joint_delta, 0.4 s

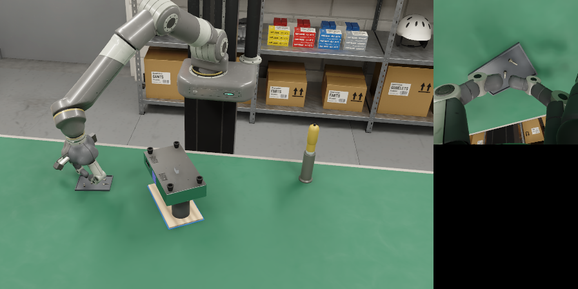R joints 18 52 -22 85 -2 67 57, 538 -331 35, -18 4 -98, -49 -87 5, 7, tips 0 -16 158, 30 121 160, 0 14 160, -30 124 157. Torso joints 706. Base. Camera 1739 199 1031, -82 -8 -56, -11 99 3

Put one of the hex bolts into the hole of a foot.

R501503501505505489501501t500500500i500504496m500500500r500500500 B500500500
